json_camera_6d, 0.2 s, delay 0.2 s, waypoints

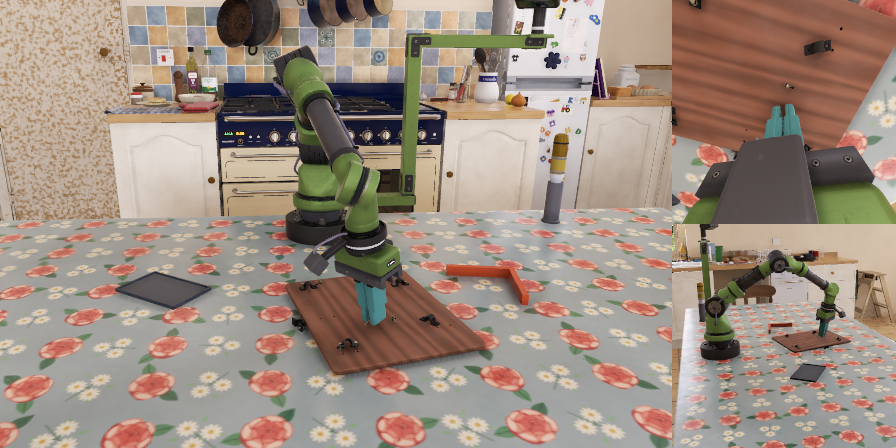R 60 140 866, 14 89 44, 71 22 -67, 6. Camera 433, 1 -95 -31
{"arm": {"position": [0.060, 0.140, 0.866], "rotation": [0.691, -0.405, 0.599, 0.710, 0.224, -0.667], "gripper": 0.006}}

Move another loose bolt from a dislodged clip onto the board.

{"arm": {"position": [0.060, 0.146, 0.868], "rotation": [0.691, -0.405, 0.599, 0.710, 0.224, -0.668], "gripper": 0.000}}
